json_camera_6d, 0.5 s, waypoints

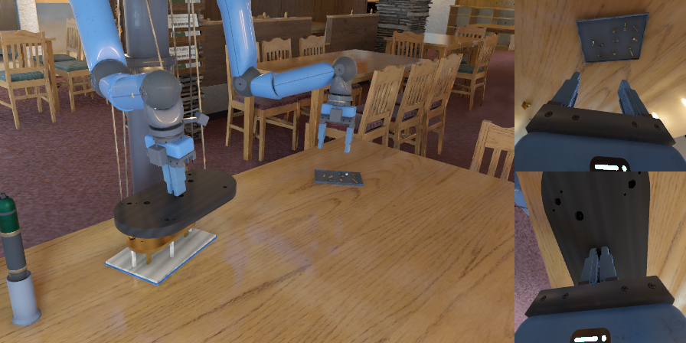R -175 34 1007, 5 86 51, 82 26 -50, 8. L 229 -76 1390, -9 96 25, 94 16 -31, 70. Base. Camera 573, 3 -92 -38
{"right": {"position": [-0.175, 0.034, 1.007], "rotation": [0.566, -0.446, 0.694, 0.823, 0.260, -0.505], "gripper": 0.008}, "left": {"position": [0.229, -0.076, 1.390], "rotation": [0.343, -0.206, 0.916, 0.935, 0.165, -0.313], "gripper": 0.070}, "base": [0.000, 0.000, 0.000]}

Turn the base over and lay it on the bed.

{"right": {"position": [-0.216, 0.055, 1.005], "rotation": [0.471, -0.449, 0.760, 0.882, 0.204, -0.426], "gripper": 0.000}, "left": {"position": [0.251, -0.075, 1.419], "rotation": [0.094, -0.366, 0.926, 0.995, 0.067, -0.075], "gripper": 0.075}, "base": [0.000, 0.000, 0.000]}
